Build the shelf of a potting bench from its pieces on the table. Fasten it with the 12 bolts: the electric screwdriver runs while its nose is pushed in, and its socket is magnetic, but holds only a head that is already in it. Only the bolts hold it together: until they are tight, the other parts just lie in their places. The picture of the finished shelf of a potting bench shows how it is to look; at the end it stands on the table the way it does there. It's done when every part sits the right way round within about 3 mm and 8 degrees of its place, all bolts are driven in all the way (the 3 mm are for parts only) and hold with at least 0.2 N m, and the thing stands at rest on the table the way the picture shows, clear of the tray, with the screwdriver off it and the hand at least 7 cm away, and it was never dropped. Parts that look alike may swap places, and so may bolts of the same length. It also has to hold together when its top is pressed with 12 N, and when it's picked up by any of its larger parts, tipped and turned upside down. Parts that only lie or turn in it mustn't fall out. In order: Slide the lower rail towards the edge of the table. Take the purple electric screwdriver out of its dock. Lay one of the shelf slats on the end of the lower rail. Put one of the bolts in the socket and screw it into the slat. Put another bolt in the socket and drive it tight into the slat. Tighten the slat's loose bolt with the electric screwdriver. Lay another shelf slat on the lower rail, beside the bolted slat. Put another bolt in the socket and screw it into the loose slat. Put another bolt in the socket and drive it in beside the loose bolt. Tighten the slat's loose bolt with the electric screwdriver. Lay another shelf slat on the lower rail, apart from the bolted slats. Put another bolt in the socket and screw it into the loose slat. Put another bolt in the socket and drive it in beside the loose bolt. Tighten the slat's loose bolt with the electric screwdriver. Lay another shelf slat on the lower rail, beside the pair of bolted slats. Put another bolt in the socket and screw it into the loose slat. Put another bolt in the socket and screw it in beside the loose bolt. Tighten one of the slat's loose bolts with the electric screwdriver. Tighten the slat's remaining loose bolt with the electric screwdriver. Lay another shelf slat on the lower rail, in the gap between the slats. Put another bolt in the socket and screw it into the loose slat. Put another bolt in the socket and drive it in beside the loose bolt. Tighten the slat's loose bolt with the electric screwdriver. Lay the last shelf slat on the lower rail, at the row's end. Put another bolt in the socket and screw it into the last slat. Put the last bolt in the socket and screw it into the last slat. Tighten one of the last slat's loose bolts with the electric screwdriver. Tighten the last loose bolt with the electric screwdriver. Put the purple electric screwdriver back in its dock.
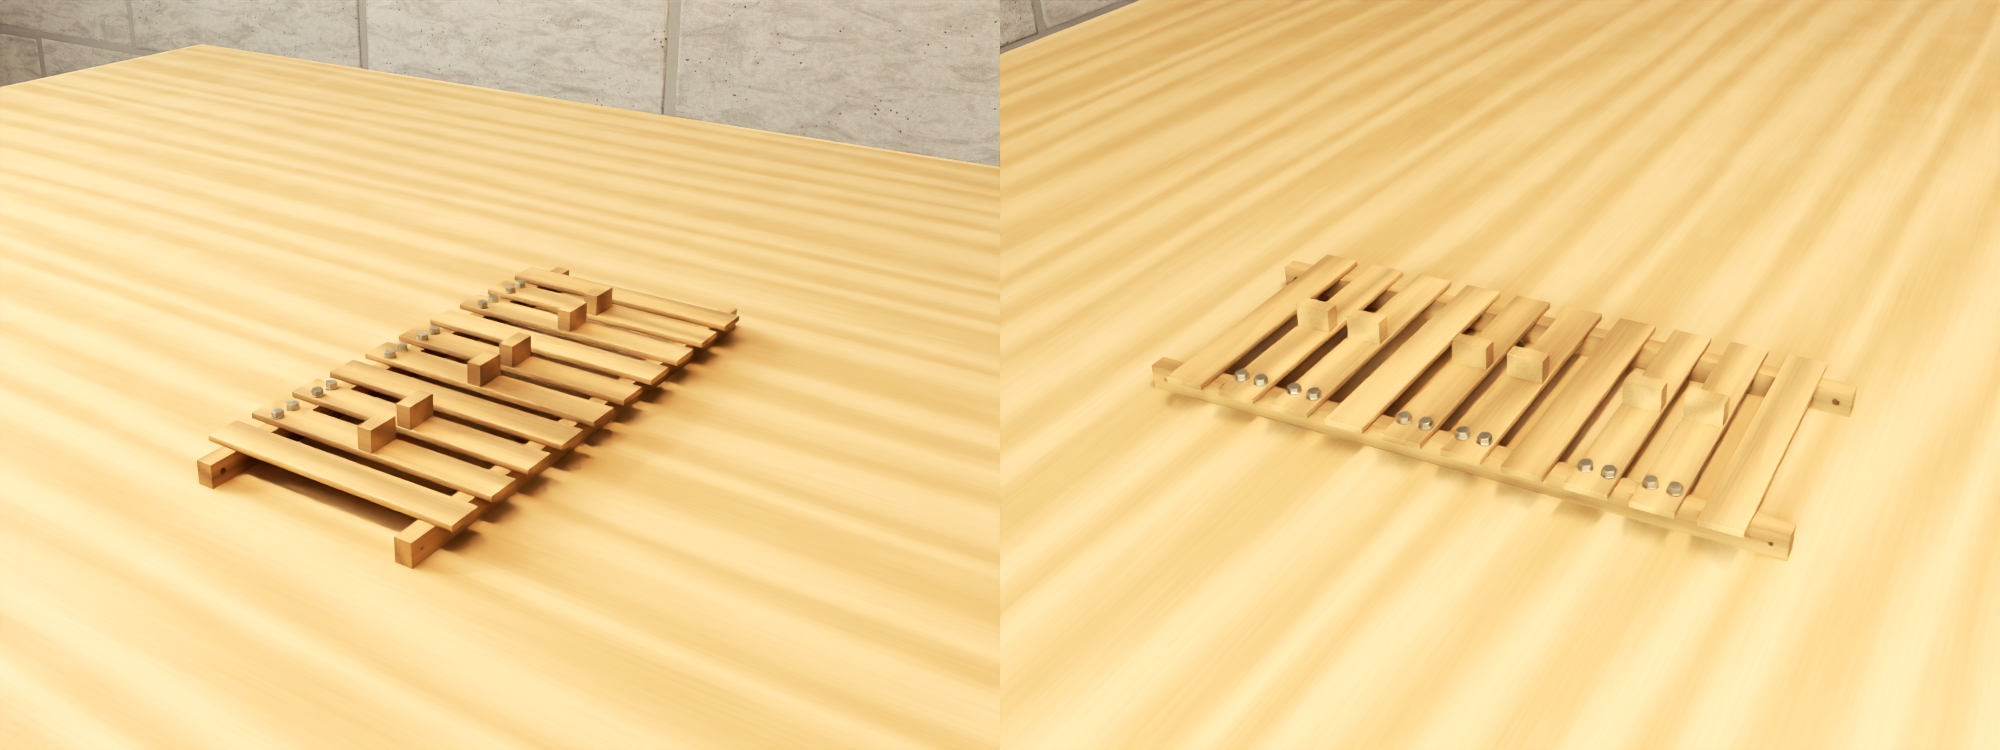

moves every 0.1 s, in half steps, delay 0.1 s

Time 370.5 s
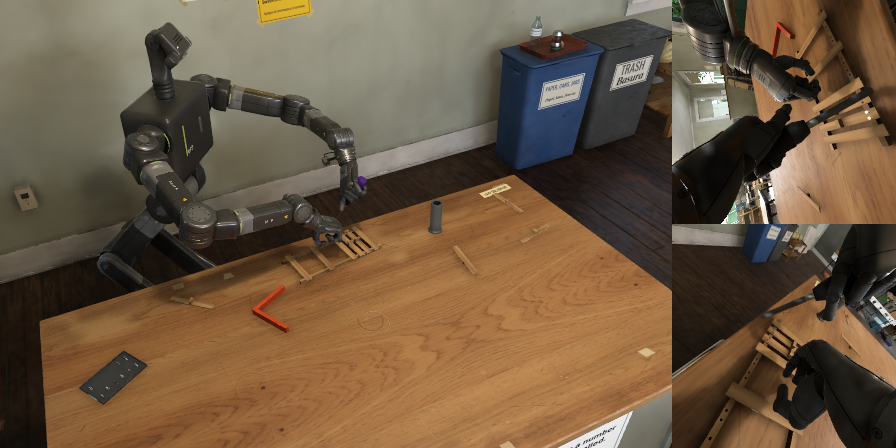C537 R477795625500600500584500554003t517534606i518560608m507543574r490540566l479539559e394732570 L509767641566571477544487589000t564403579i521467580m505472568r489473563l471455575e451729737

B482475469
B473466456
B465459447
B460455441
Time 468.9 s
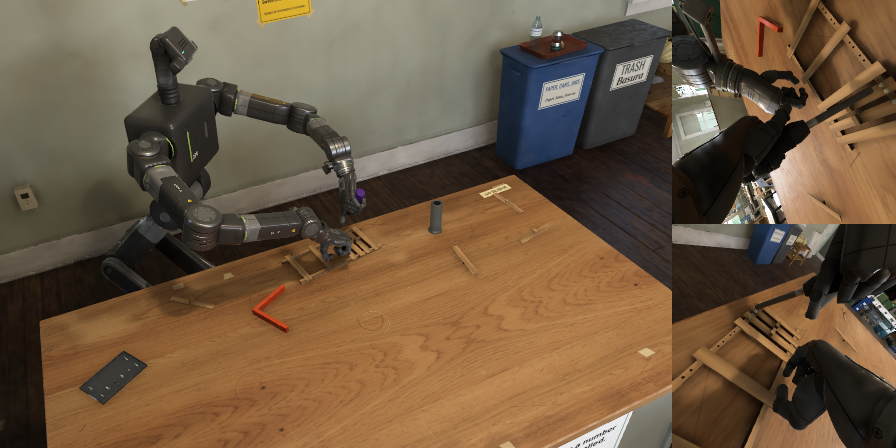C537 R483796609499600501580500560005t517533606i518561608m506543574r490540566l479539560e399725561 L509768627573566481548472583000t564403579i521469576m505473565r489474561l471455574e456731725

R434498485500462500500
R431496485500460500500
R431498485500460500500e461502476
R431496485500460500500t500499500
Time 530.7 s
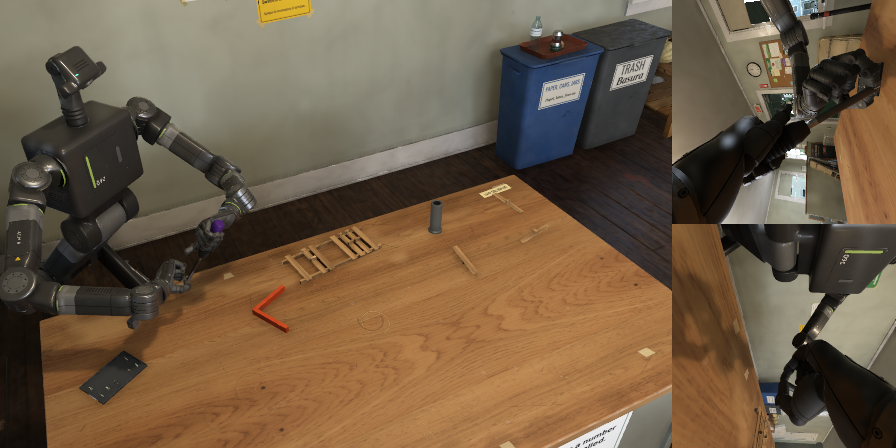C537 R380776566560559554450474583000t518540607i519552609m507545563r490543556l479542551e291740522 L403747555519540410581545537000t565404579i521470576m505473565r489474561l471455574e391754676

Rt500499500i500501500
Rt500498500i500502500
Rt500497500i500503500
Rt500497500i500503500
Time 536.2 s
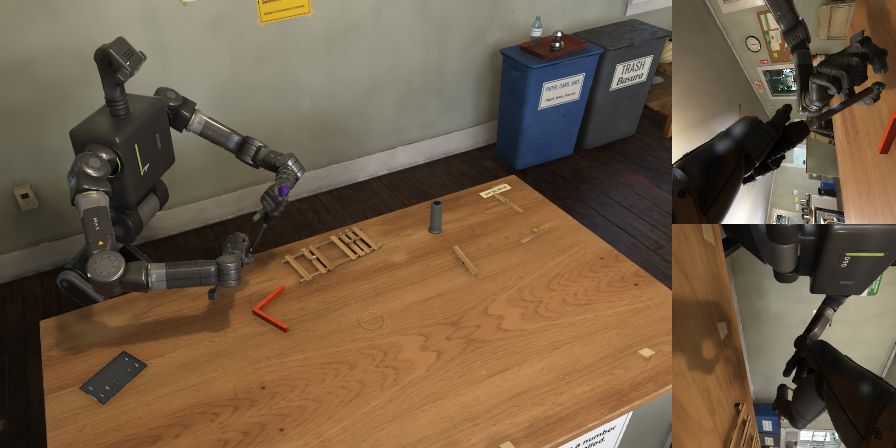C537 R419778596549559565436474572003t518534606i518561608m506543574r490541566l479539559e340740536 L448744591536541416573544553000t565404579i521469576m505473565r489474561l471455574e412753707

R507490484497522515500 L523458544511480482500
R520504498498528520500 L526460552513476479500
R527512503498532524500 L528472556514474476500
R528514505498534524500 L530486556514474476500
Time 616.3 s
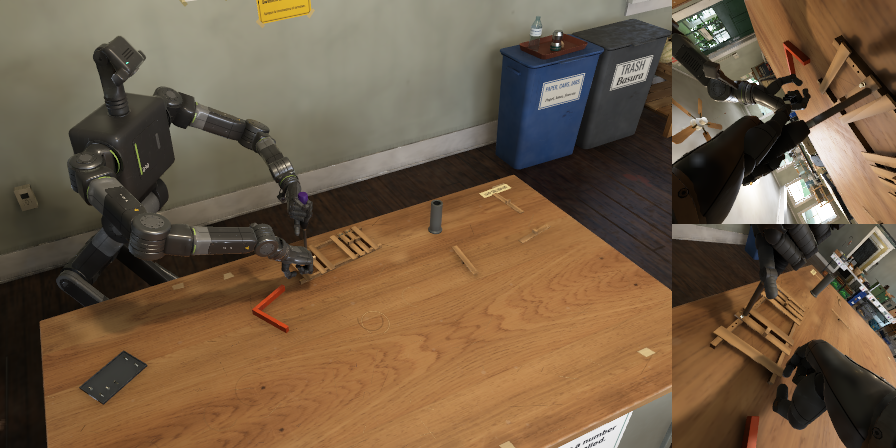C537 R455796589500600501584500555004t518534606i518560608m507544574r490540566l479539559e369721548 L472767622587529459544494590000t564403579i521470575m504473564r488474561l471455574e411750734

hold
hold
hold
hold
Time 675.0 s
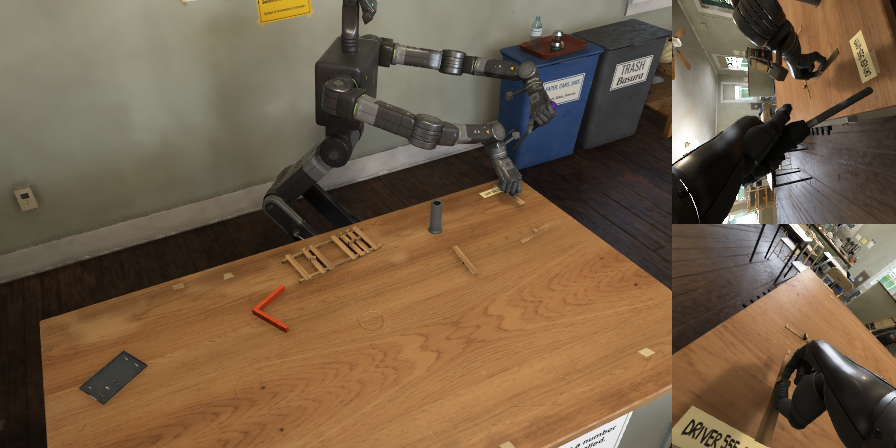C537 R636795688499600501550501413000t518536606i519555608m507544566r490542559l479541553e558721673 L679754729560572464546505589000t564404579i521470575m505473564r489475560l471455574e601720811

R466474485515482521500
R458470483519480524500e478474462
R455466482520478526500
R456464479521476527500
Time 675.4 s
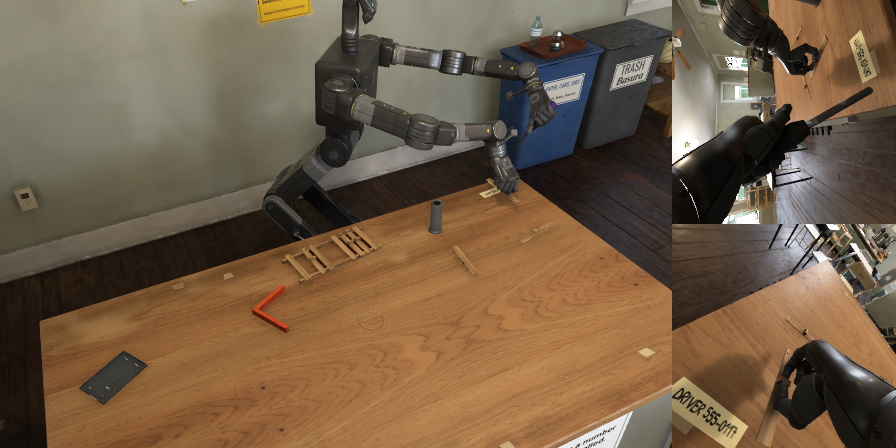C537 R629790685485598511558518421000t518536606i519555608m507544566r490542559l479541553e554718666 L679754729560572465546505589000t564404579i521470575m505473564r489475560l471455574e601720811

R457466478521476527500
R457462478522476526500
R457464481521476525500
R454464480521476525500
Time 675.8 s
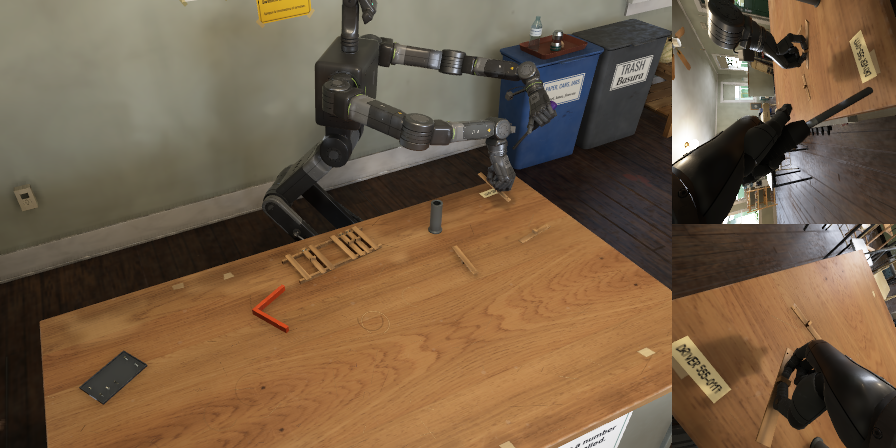C537 R620783681465591520565539435000t518536606i519555608m507544566r490542559l479541553e549714659 L679754729560572465546505589000t564404579i521470575m505473564r489475560l471455574e601720811

R451468480522476522500
R449468479524476521500
R449472479524474518500
R450472478524474518500
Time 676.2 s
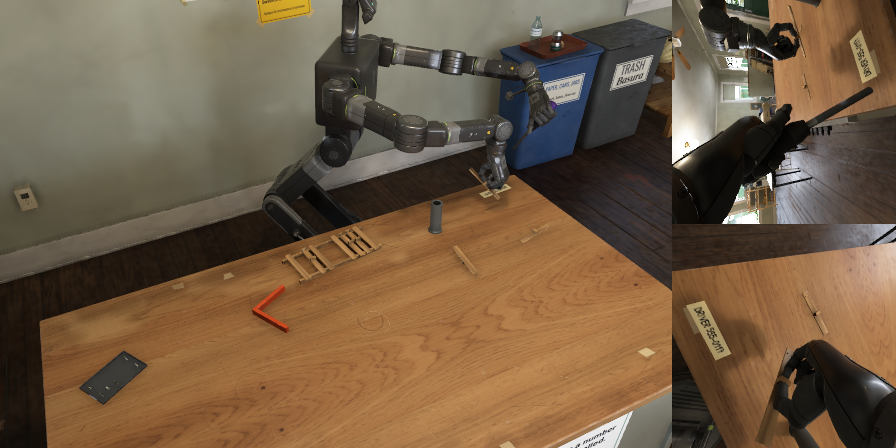C537 R610777677448582526567558454000t518536606i519555607m507544566r490542559l479541553e544713654 L679754729560572465546505589000t564404579i521470575m505473564r489475560l471455574e601720811

R450474478525474515500
R449474479526474513500
R446476478528472512500
R445474481529472511500
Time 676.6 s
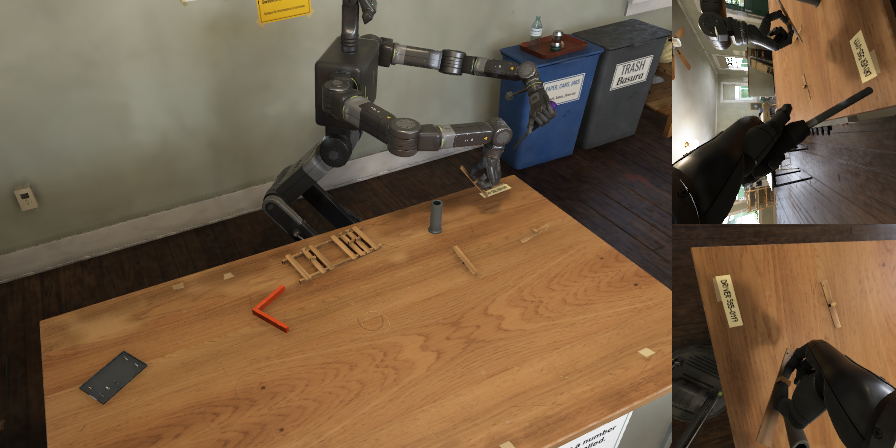C537 R600771672436571529568570477000t518536606i519555607m507544566r490542559l479541553e539713649 L679754729560572465546505589000t564404579i521470575m505473564r489475560l471455574e601720811

R442472480528474509500e472498479
R442472480529474506500
R441474479528474505500
R440478480529474502500
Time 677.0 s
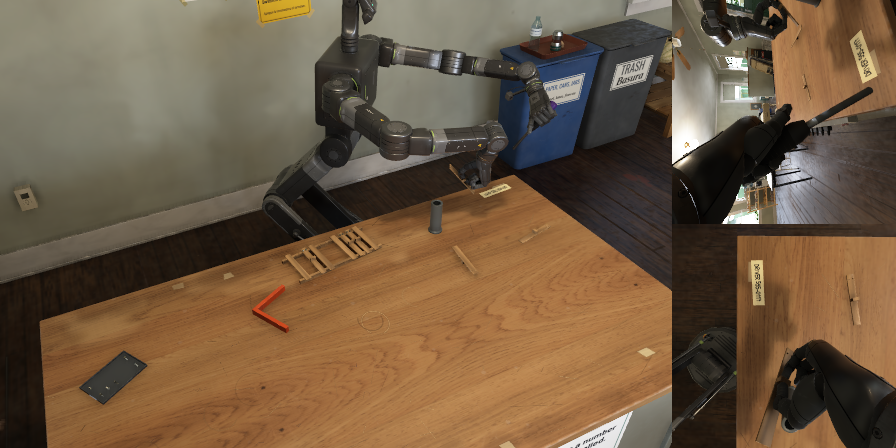C537 R589766668427562529566575504000t518536606i519555607m507544566r490542559l479541553e532713644 L679754728560572465546505589000t564404579i521470575m505473564r489475560l471455574e601720811

R436480482529474497500
R432480482529472495500
R426482480528472493500
R425486479527474491500
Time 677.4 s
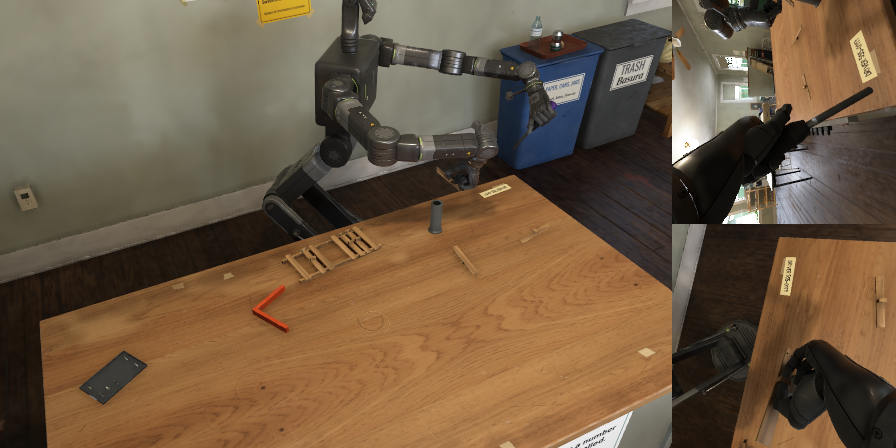C537 R576763663423558527564570531000t518536606i519555607m507544566r490542559l479541553e523714639 L679754728560572465546505589000t564404579i521470575m505473564r489475560l471455574e601720811

R427490478526474489500
R429492477525474488500
R429494474526472485500e440496484
R427496473522472482500t500503499
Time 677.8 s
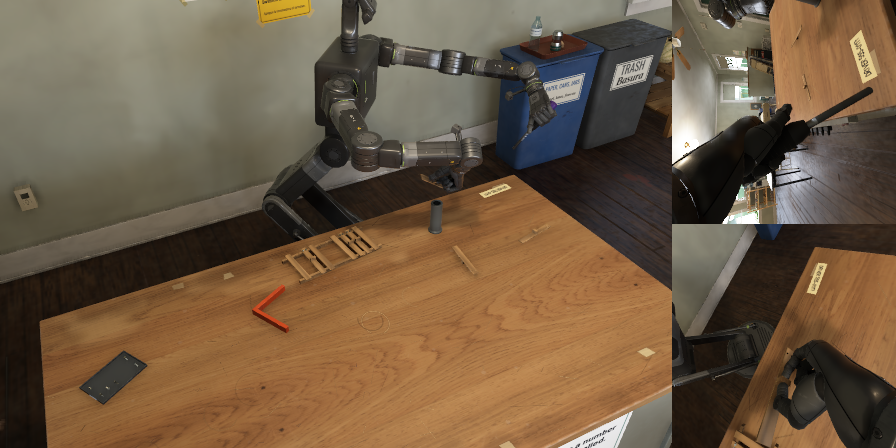C537 R562761658423560523561558554000t518536606i519555607m507544566r490542559l479541553e510716635 L679754728560572465546505589000t564404579i521470575m505473564r489475560l471455574e601720811

R427500473521472481500
R425500474518472480500
R423502475517472478500
R424504477516472477500
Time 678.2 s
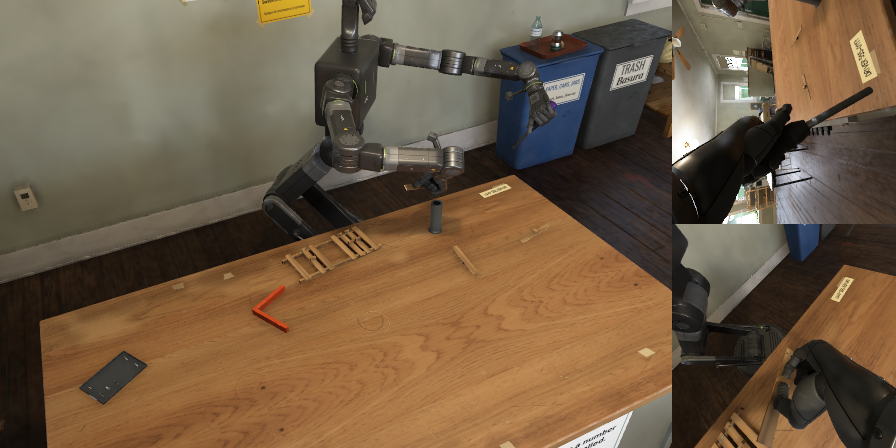C537 R548762652428567518556541572000t518536606i519555607m507544566r490542559l479541553e497715632 L679754728560572465546505589000t564404579i521470575m505473564r489475560l471455574e601720811

R424508477516472477500
R427508478514472476500
R432508479512470477500
R436510482509470476500
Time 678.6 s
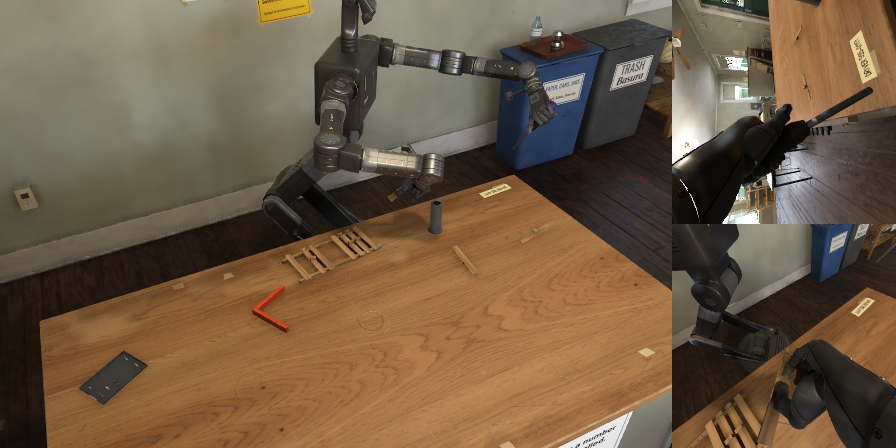C537 R534764647437577512546524586000t518536606i519555607m507544566r490542559l479541553e483713632 L679754728560572465546505589000t564404579i521470575m505473564r489475560l471455574e601720811

R437516483509468476500
R433520481508468477500
R436520477508468477500
R437520474508468477500
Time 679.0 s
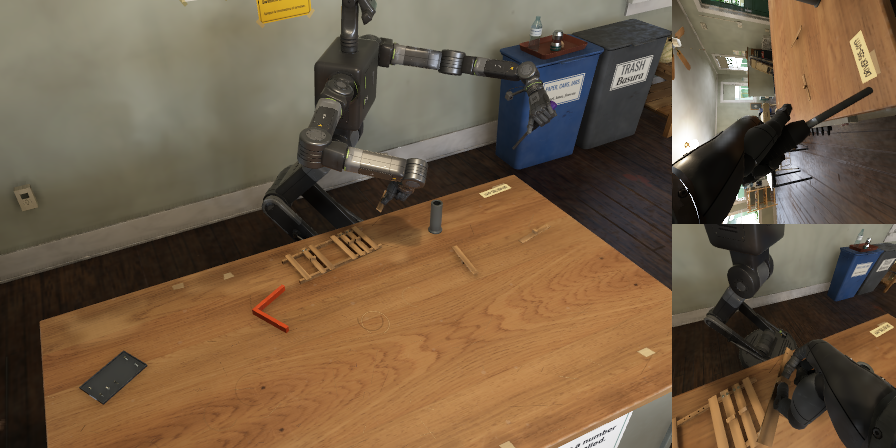C537 R522769642449586504529513595000t518536606i519555607m507544566r490542559l479541553e472710633 L679754728560572465546505589000t564404579i521470575m505473564r489475560l471455574e601720811

R439520478508468477500
R440524480508468477500
R442528480506466478500
R442528480507466480500
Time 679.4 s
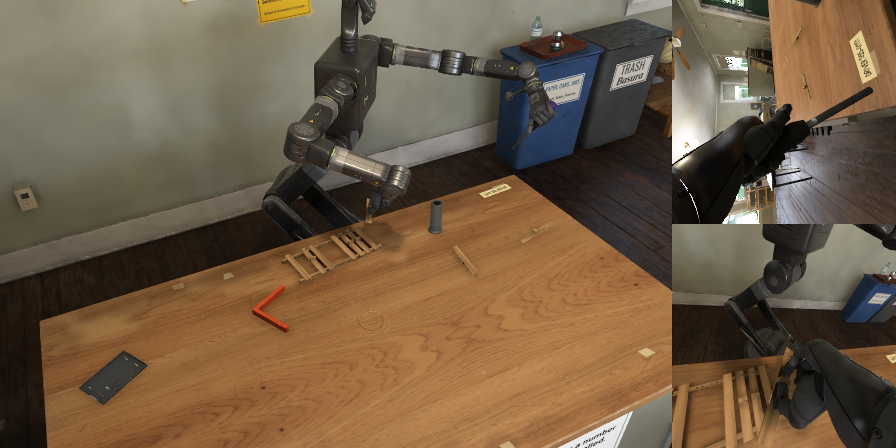C537 R511774637462593500509504599000t518536606i519555607m507544566r490542559l479541553e463706636 L679754728560572465546505589000t564404579i521470575m505473564r489475560l471455574e601720811

R443526482507466480500
R444526484507466480500
R445528485507464480500
R447530484508464482500e475494512
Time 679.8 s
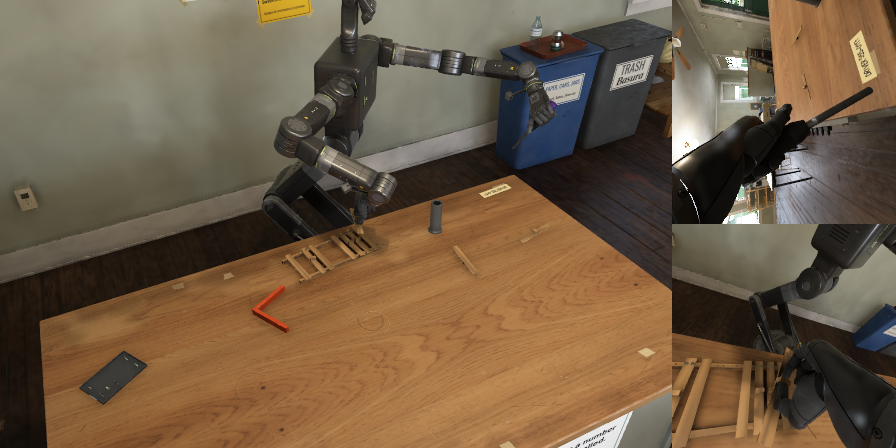C537 R501780633476597497486500599000t518536606i519555607m507544566r490542559l479541553e456703638 L679754728560572465546505589000t564404579i521470575m505473564r489475560l471455574e601720810

R446530483508464482500
R448528482508464482500
R448528482505466481500
R453530483506468483500
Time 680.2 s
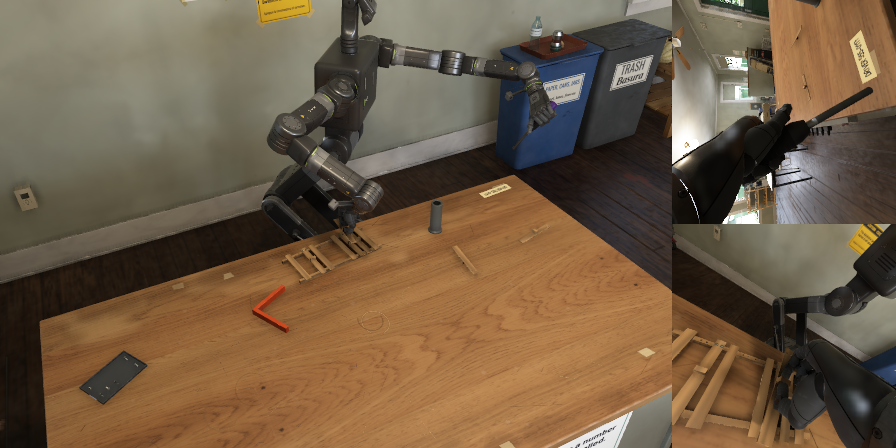C537 R491786630490599498462498593000t518536606i519555607m507544566r490542559l479541553e452701641 L679754728560572465546505589000t564404579i521470575m505473564r489475560l471455574e601721811

R456534484504470484500
R471538489505478488500
R486536496
R499524503t501503499
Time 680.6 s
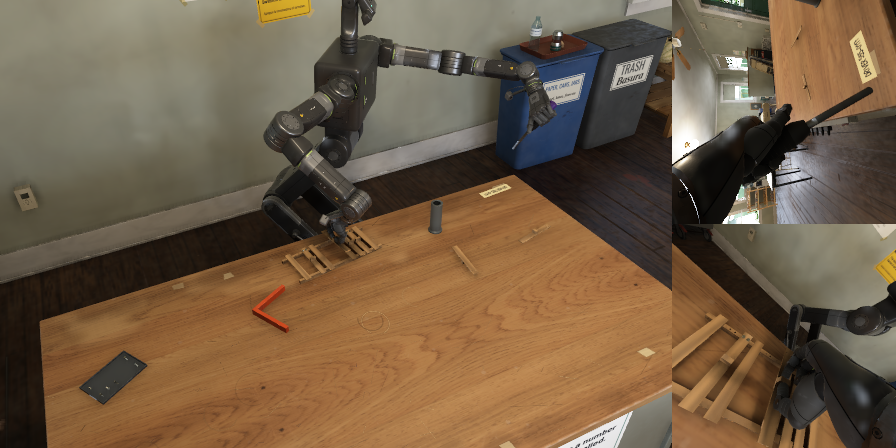C537 R485794627500600500447499585000t518536606i519555607m507544566r490542559l479541553e450700642 L679754729560571465546505589000t564404579i521470575m505473564r489475560l471455574e601721811

hold
hold
hold
hold
hold
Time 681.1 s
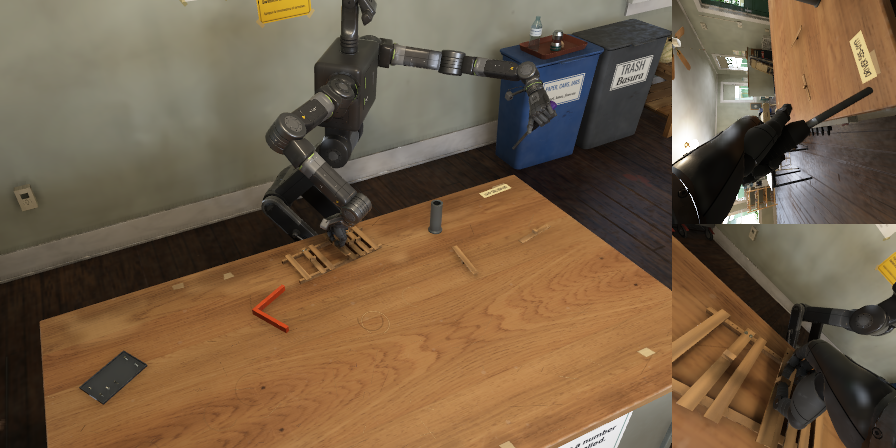C537 R485796627500600500447499585000t518536606i519555607m507544566r490542559l479541553e451701641 L679754729560572465546505589000t564404579i521470575m505473564r489475560l471455574e601721811

hold
hold
hold
hold
Ri500497499
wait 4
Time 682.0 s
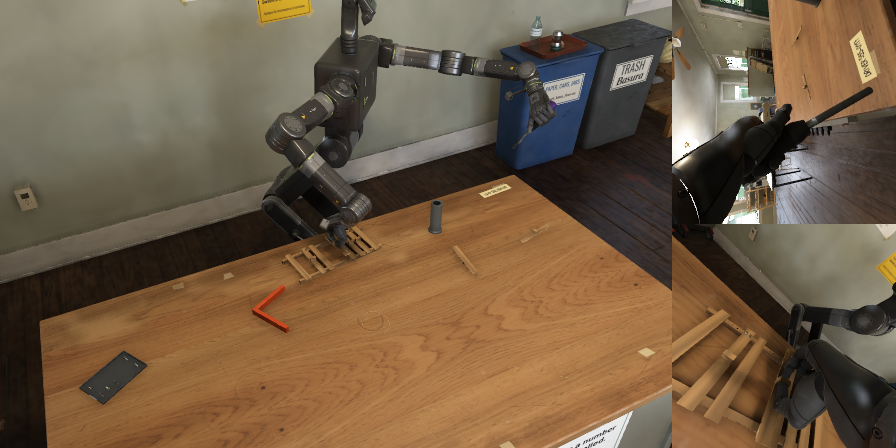C537 R485796627500600500447499585000t518536606i519555608m507544566r490542559l479541553e451701641 L679754728560572465546505589000t564404579i521470575m505473564r489475560l471455574e601721811

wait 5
Rl500500501
hold
hold
hold
Rt500502499
hold
hold
hold
Rt500503499
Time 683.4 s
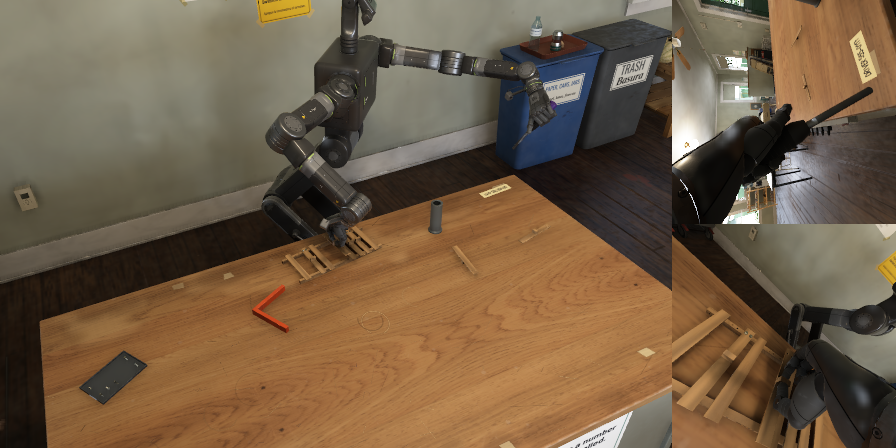C537 R485796627500600500447499585000t518535606i519555608m507544566r490542559l478541554e451701641 L679754728560572465546505589000t564404579i521470575m505473564r489475560l471455574e601721811

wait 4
Rm500500501
hold
hold
Rt500502499r500500501
R501508502
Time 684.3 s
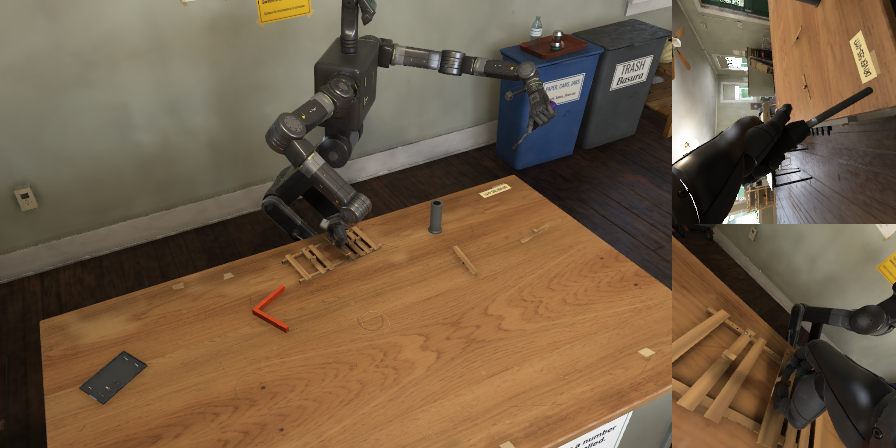C537 R485796627500600500447499585000t518536606i519555608m507544567r490542559l478541554e451701641 L679754728560572465546505589000t564404579i521470575m505473564r489475560l471455574e601721811

R505520504500502500500
R503526505l500499500
R500524504
R498518504
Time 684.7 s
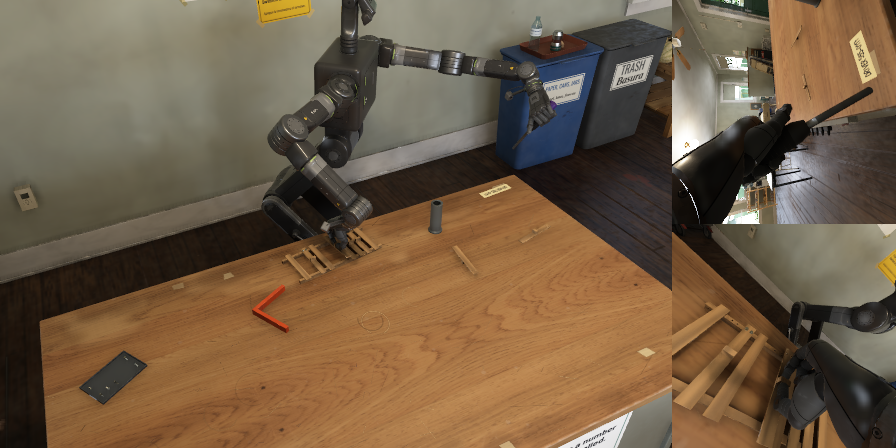C537 R486800627499600501448499585000t518535606i519555608m507544567r490541560l478541554e453702640 L679754729560572465546505589000t564404579i521470575m505473564r489475560l471455574e601721811

R499516503
R499510503
hold
Rt501503499r500500499
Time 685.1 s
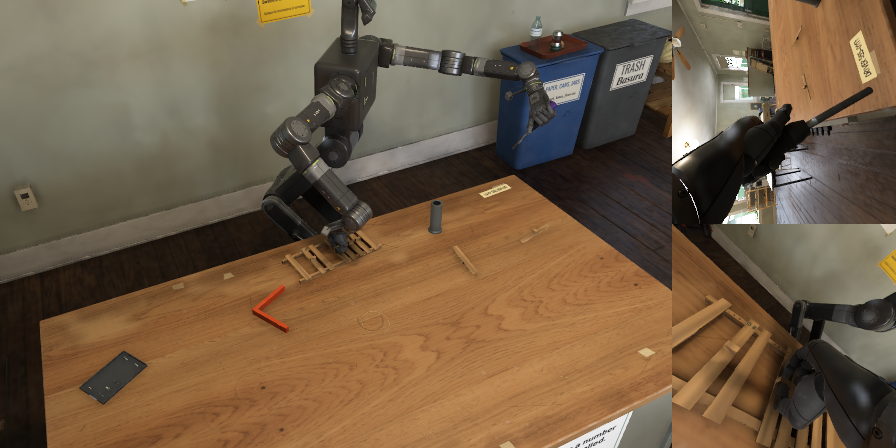C537 R485803627499600501447499585000t518535606i519555608m507544567r490541560l478540554e455703639 L679754728560572465546505589000t564404579i521470575m505473564r489475560l471455574e601721811

hold
Rm500500499
Rl501501499
hold
hold
hold
hold
hold
hold
hold
hold
hold
hold
hold
Rt500503499
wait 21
Rt500502499i500499499 L499488503
Rt500501500i500499500 L499476503
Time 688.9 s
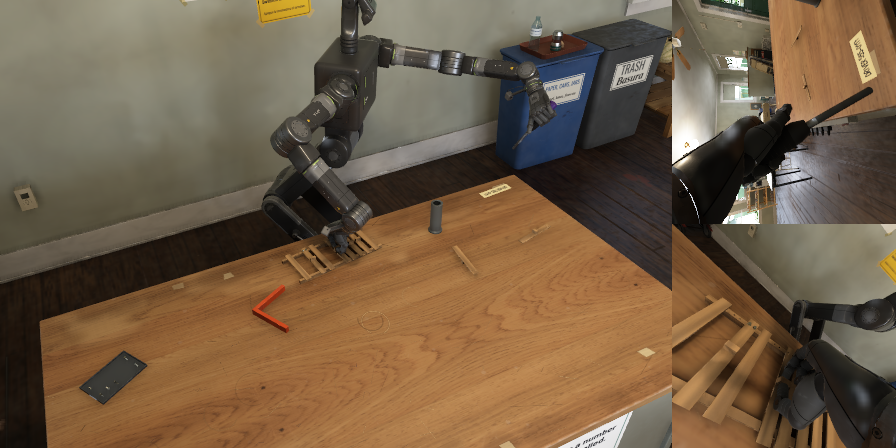C537 R485803627499600501447499585000t518535606i519555608m507544566r490541559l479541553e455703639 L679754729560572465546505589000t564404579i521470575m505473564r489475560l471455574e601721811

Rt500499500i500501500 L498464501
Rt500498500i500502500 L497458502
R499492503t500497501i500503500 L497464502
R497480502t500496501i499503500 L498478504
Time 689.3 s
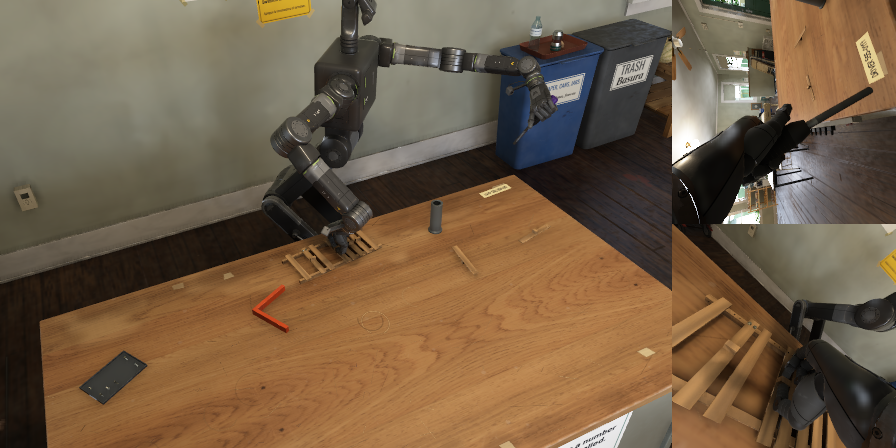C537 R485803627499600501448499585001t518534606i519556607m507544566r490541559l479541553e455704639 L679748728560571465546505589000t564404579i521470575m505473564r489475560l471455574e602718811

R499462505t500494500i499508500m500500503r500500502l500499502 L499492503
R503446512t500497500m500500505r500500503l500498503
R511444535t500499499m499500506r500500504e466486517
R517454564m499500505l500499503
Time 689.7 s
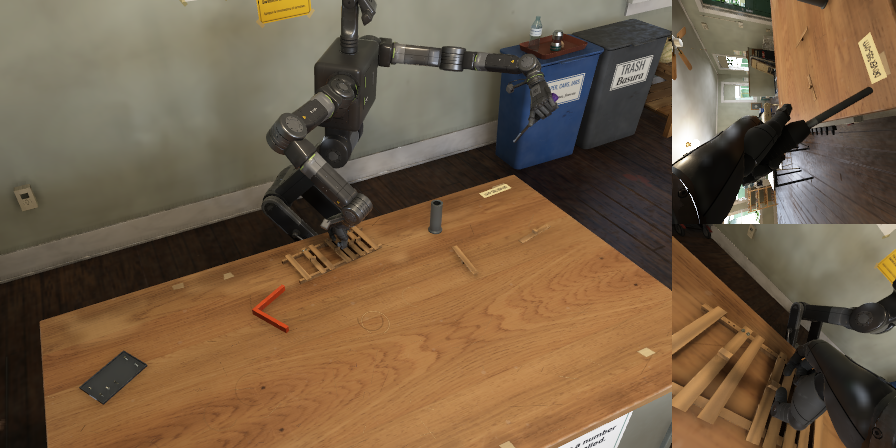C537 R486796629500600500448499585010t517529607i518564607m507544570r490541561l479539555e452701641 L679747728560572465546505589000t564404579i521470575m505473564r489475560l471455574e602717811

R523464588500502500500
R526470596m500500502r499500502
R526472584l500500502
R522478566
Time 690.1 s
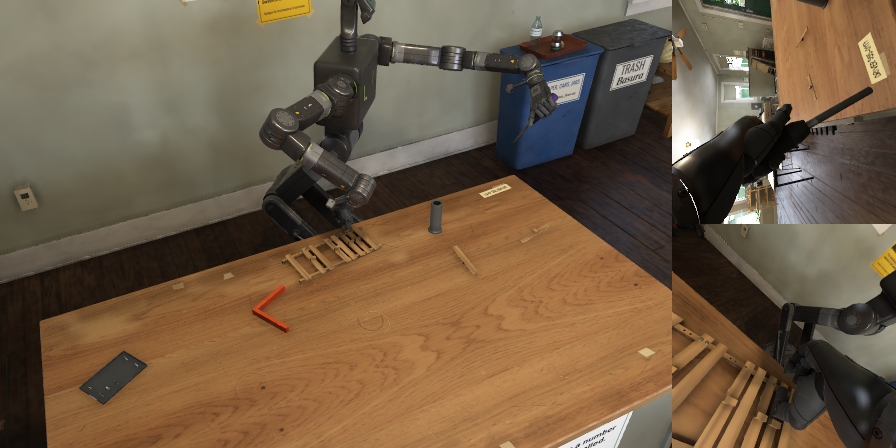C537 R491789645499600500448500585010t518529606i518565608m506544574r490541564l479539558e446699644 L679747728560572465546505589000t564404579i521470575m505473564r489475560l471455574e601716810

R511488540r500499501
R504494519
hold
R499496503500500500500r500500501
